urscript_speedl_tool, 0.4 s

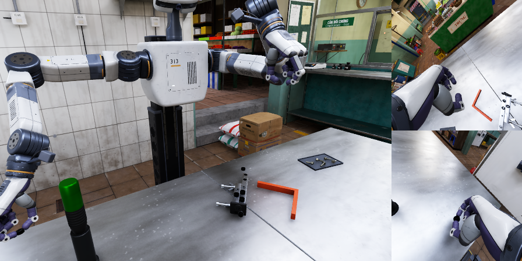R -438 424 447, 19 98 -6, -45 3 -89, 5, tips 18 33 106, 18 61 107, 7 44 67, -10 41 60, -21 41 54. L 221 104 605, 0 100 0, -51 0 86, 14, tips 17 -26 107, 17 -68 108, 6 -43 74, -10 -40 66, -21 -39 60. Camera 474, -1 35 94, 100 2 0

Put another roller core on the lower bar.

speedl(in_tool([0.064, -0.064, -0.030, 0.16, 0.65, 0.79]), a=5) # right
rq_move(249) # right
set_thumb([0.000, 0.000, 0.000]) # right
set_index([0.000, 0.000, 0.000]) # right
set_middle([0.000, 0.000, 0.000]) # right
set_ring([0.000, 0.000, 0.000]) # right
set_little([0.000, 0.000, 0.000]) # right
speedl(in_tool([0.000, 0.000, 0.000, 0.00, 0.00, 0.00]), a=5) # left
rq_move(217) # left
set_thumb([0.000, 0.000, 0.000]) # left
set_index([0.000, 0.000, 0.000]) # left
set_middle([0.000, 0.000, 0.000]) # left
set_ring([0.000, 0.000, 0.000]) # left
set_little([0.000, 0.000, 0.000]) # left
